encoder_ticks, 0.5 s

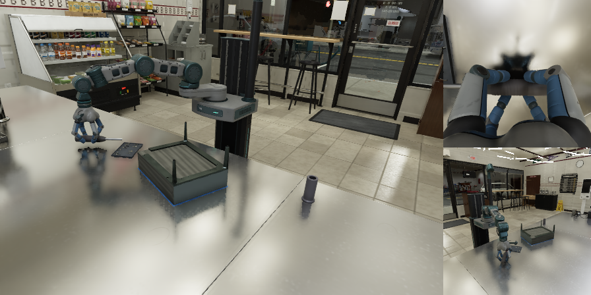R joints 25 -4 72 39 0 69 73, 720 -255 795, 0 0 -100, -6 -100 0, 44, tips 0 -32 155, 31 0 155, 0 31 156, -31 0 155. Torso joints 569. Base. Camera 1423 970 1358, -76 -50 -41, -57 82 5
2327,1997,2869,2489,2048,2832,2882,44,0,-32,155,31,0,155,0,31,156,-31,0,155,569,0,0,2048

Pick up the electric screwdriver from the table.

2353,1934,2643,2859,2103,2550,2952,30,0,-11,146,0,-1,137,1,-2,138,1,-1,138,569,0,0,2048
